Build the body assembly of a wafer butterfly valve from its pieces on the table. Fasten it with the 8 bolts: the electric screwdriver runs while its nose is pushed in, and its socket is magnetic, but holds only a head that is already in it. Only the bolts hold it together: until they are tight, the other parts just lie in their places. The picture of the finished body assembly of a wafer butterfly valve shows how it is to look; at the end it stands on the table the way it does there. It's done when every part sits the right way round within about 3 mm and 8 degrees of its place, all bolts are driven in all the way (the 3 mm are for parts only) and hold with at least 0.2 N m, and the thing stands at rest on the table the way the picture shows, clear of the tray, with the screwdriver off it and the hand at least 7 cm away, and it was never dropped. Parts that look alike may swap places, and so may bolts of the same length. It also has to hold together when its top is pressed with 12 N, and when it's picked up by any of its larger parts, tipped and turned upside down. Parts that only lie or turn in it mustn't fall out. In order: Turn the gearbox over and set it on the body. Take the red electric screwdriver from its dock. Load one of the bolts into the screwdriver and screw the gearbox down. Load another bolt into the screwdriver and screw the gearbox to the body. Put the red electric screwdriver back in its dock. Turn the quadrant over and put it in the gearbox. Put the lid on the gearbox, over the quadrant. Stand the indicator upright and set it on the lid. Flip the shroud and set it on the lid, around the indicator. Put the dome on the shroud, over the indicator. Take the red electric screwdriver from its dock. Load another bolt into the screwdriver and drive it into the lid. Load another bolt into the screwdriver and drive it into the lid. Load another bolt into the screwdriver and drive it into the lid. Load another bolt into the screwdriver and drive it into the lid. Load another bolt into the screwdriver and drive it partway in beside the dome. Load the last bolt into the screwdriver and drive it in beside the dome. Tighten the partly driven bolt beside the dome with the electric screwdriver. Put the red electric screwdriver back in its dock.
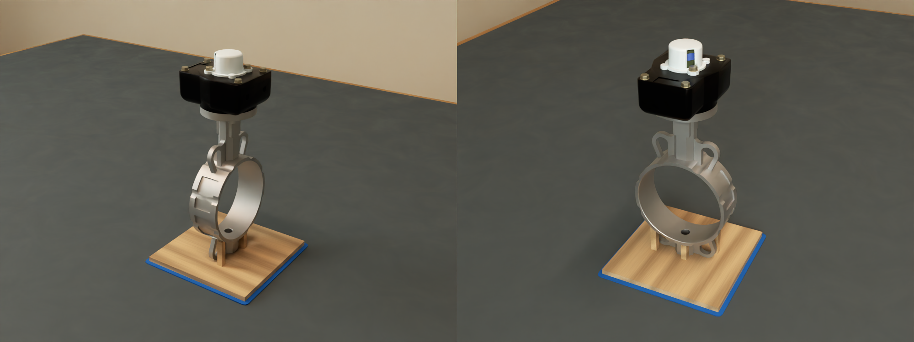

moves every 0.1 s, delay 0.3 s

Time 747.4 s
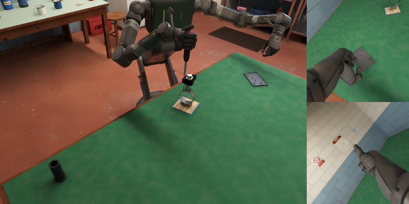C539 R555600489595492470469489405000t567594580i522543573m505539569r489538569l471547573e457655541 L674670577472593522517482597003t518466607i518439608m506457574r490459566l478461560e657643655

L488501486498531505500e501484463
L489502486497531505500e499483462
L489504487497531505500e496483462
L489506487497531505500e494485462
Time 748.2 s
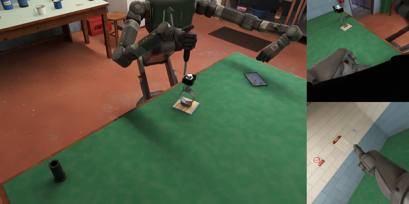C539 R555601488595492470469489405000t567594580i522543572m505539569r489538569l471547573e456655541 L666672566485592537587494548003t518466607i518439608m506457574r490459566l478461560e656635622

L493523494493528504500
L493526495492526503500e486503478
L494528496491522501500
L495527497490519500500
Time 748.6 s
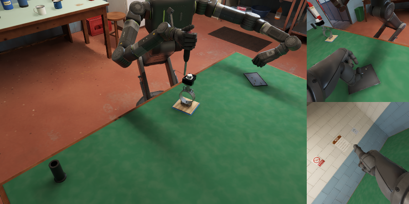C539 R555600488595492470470489405000t567594580i522543572m505539569r489538569l471547573e457655541 L663680562493593535599503510003t518466607i518439608m506457574r490459566l478461560e653628609

L495526498491514499500
L496523499493510499500
L498519500
L498515500
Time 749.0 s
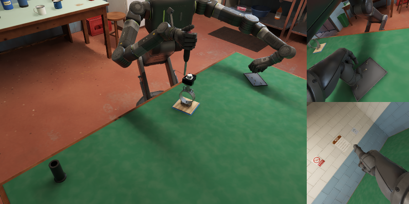C539 R555600488595492470470489405000t567594580i522543572m505539569r489538569l471547573e457655541 L662691559501597524598504480003t518466607i518439608m506457574r490459566l478461560e649630604

L498508500
hold
hold
hold
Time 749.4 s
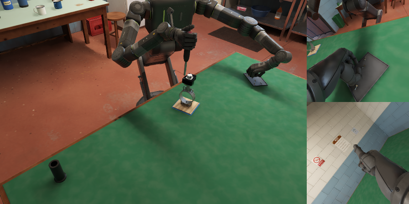C539 R555600488595492470470489405000t567594580i522543572m505539569r489538569l471547573e457655541 L661699559503598519596503473003t518466607i518439608m506457574r490459566l478461560e648634603

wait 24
L499499502
L500503504
L502507507
L502510507499499500500
L501510506
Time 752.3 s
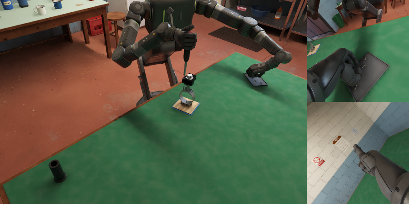C539 R555600488595492470470489405000t567594580i522543572m505539569r489538569l471547573e457655541 L661700559503598519596502474003t518466607i518439608m506457574r490459566l478461560e648634603

L500507503
L500505502
L499503501
hold
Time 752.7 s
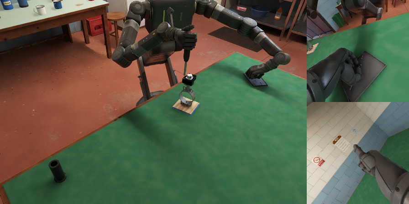C539 R555600488595492470470489405000t567594580i522543572m505539569r489538569l471547573e457655541 L662703561502598519597502475003t518466607i518439608m506457574r490459566l478461560e648636605

L498500501
hold
L499500501
hold
Lt499501500
Lt500501500i500501500
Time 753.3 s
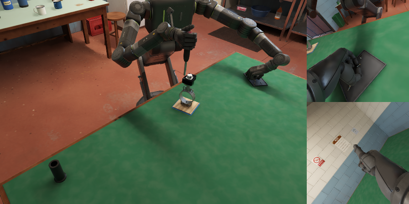C539 R555600489595492470470489405000t567594580i522543572m505539569r489538569l471547573e457655541 L662705561502598518597503474003t518466606i518440608m506457574r490459566l478461560e647637604

Lt500498499i501503499m500500499r500500499l501500499
Lt501496498i501504498m500500497r500500497l501500497
L499500501
Lt500497499i500502499m500500497r500500497
Lm500500497r500500497l500500498
Li500501500m500500497r500500497l500500498
Lt500499500i500501500m500500497r500500497l500500498
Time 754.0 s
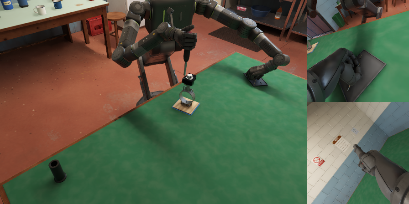C539 R555600488595492470470489405000t567594580i522543572m505539569r489538569l471547573e457655541 L662706561502598519597502474000t518463605i519443606m506457571r490459564l479461557e647637604

Li500502500m500500497r500500497l500499498
Lt500499500m500500497l500499498
Lt500499500i500502500m500499498r500499498
Lt500502502i500499502m500500508r500500507l500501506
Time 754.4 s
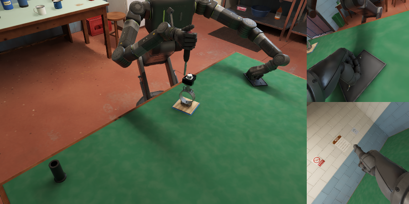C539 R555600488595492470470489405000t567594580i522543572m505539569r489538569l471547573e457655541 L662706561502598519597502474000t518462604i519444606m506457568r490460561l479461555e647637604

Lt499498502i500503502
Li500503501
L499499501500499499500t499496501
Lt500501500i500501499
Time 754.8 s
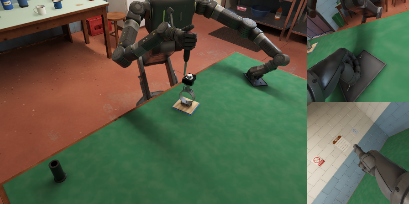C539 R555600488595492470470489405000t567594580i522543572m505539569r489538569l471547573e457655541 L662706561502598519597502474000t518461605i519446607m507456567r490459560l479460554e647637604

Lt501498498i501503497m500500499r500500499l500500499
Lt501498498i501504497m500500497r500500497l501500497
hold
Lt500497499m500500497r500500497
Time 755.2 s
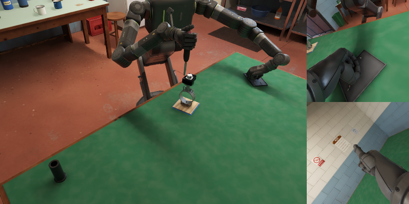C539 R555600488595492470470489405000t567594580i522543572m505539569r489538569l471547573e457655541 L662705561503598519597502475000t517460606i519447609m507457574r490460566l479461559e648637605

Lm500500497r500500497l500500498
Lm500500497l500500498
Lm500500497r500500497l500500498
L499498501m500500497l500499498
